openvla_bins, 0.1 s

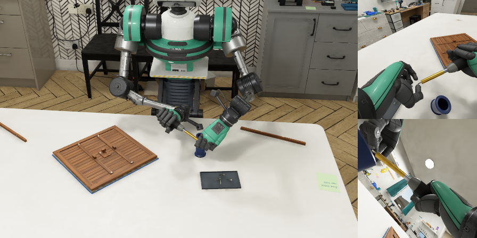R -71 48 1589, -60 63 -49, 11 -54 -83, 0, tips 35 65 102, 20 38 69, 5 35 70, -9 30 66, -21 29 64. L 85 97 1567, -34 55 76, 61 -49 63, 4, tips 17 -33 107, 18 -61 108, 6 -43 74, -10 -40 66, -22 -40 58. Base. Camera 1027, 0 -85 -53

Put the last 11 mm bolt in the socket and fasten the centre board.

123 124 129 130 128 129 0 128 128 128 128 128 128 128 128 128 128 128 128 128 128 128 130 127 127 126 128 127 12 128 128 128 128 128 128 128 128 129 128 128 128 129 129 129 128 128 128
